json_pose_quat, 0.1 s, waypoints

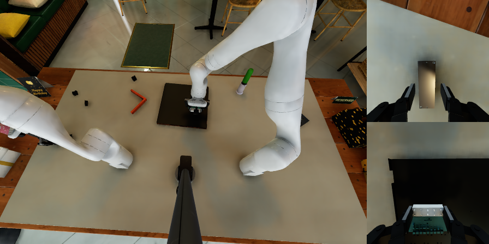R 367 -45 59, 1 1 -100, 7 100 1, 56. L 147 703 60, 0 1 -100, 96 29 1, 50. Camera -98 3 805, 45 2 -89, 5 -100 0
{"right": {"position": [0.367, -0.045, 0.059], "rotation": [0.003, 0.035, 0.999, 0.003], "gripper": 0.056}, "left": {"position": [0.147, 0.703, 0.060], "rotation": [0.000, -0.595, -0.804, -0.004], "gripper": 0.050}}

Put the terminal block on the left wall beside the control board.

{"right": {"position": [0.368, -0.046, 0.052], "rotation": [0.003, 0.037, 0.999, 0.002], "gripper": 0.046}}
